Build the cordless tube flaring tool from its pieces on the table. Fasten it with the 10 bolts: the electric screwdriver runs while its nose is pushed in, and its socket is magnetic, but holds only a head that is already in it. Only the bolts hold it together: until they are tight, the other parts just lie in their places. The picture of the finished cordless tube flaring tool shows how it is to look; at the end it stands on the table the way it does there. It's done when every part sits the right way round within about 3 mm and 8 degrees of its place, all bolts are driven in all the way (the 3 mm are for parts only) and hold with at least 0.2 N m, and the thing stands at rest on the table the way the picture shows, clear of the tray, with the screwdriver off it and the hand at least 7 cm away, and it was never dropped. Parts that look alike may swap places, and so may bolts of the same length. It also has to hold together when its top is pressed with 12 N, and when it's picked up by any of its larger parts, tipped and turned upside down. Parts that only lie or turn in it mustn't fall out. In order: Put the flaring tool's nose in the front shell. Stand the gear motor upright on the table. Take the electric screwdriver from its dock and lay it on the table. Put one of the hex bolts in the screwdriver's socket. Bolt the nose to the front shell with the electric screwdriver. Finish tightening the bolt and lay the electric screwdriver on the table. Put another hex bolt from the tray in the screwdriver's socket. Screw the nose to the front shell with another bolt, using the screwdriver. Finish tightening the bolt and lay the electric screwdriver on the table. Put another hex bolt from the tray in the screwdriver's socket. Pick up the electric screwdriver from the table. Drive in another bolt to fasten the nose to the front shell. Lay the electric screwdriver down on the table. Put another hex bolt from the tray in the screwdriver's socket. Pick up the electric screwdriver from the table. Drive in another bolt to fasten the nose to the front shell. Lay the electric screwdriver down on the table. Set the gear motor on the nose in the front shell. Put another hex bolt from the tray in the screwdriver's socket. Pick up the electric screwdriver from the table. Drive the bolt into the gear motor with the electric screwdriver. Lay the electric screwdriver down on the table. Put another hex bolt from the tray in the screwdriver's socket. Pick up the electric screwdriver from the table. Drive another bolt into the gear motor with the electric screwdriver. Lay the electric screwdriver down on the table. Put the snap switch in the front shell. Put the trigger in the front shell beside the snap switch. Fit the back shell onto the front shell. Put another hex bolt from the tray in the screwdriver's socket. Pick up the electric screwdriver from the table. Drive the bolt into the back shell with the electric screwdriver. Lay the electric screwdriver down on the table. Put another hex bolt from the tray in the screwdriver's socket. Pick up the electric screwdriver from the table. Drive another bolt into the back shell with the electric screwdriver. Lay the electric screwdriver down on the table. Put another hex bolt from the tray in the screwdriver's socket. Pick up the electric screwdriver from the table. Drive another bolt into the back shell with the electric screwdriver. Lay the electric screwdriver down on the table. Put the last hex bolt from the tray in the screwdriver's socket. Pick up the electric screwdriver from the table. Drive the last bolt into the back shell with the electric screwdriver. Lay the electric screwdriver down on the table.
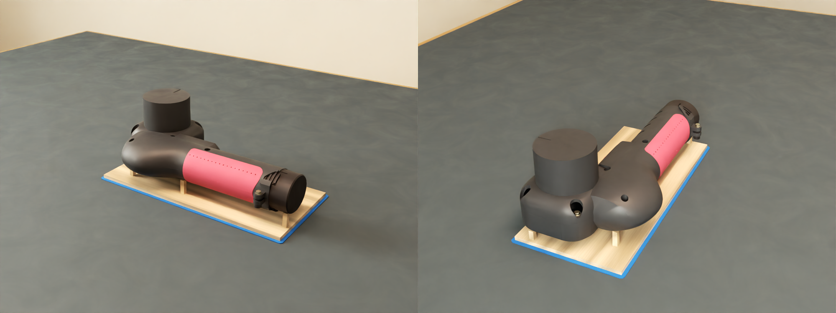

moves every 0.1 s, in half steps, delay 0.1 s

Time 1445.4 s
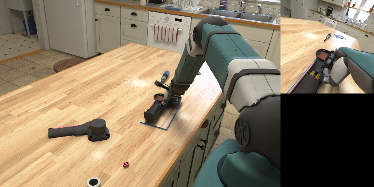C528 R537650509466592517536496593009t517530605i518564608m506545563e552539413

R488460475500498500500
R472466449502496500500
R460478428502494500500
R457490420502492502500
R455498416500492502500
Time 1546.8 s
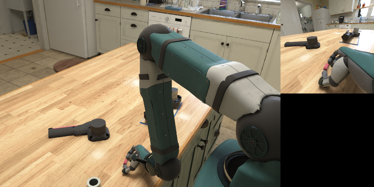C528 R495661416432572515515493599020t517522607i517571608m507543574e515543401

Rt500505500i500495500
hold
Ri501495500
Ri501495500
Rt500502500i501495500
Rt500502500i500495500
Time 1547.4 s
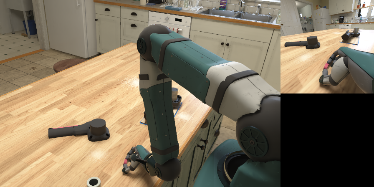C528 R495661416432572515515493599012t517527607i518564608m507543574e515543401

Rt500503500i500495500
Rt500500499i500499499
Rt500502499i501497498m500500497
R500502500
Rt500503499i500496499m500500497
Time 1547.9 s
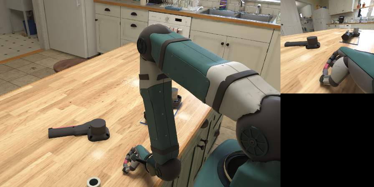C528 R495661416432572515515493599010t517527607i518562608m507543574e515543401

Rm500500497
Ri501495498m500500497
Rm500500497
Rm500500497
hold
hold
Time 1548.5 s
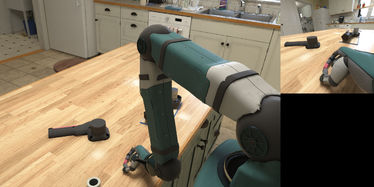C528 R495662416433572515515493599009t518529607i518563609m507544566e515543401

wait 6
R500488502
R500470502
R500470502
hold
R498496500
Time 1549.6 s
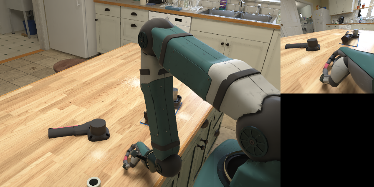C528 R495657416433572515515493599009t518529607i518563609m507544566e515538401

hold
hold
hold
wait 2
R500488500
R500468500
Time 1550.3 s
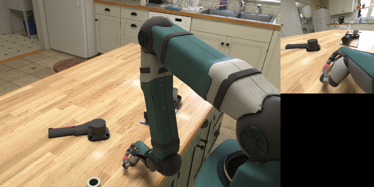C528 R495657416433572515515493599009t518529607i518563609m507544566e515538401

R503440506
R507418515500502498500
R513418537501504494500
R520438564499508492500
R525464585499510490500
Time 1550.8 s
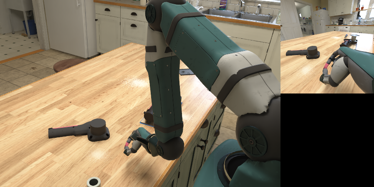C528 R497640422435574517517492598009t518529607i518563609m507544566e523517396

R530486593499510488500
R533496597499510488500
R537498600499510488500t499502499
R541496600497510488500
R545496598497510490500
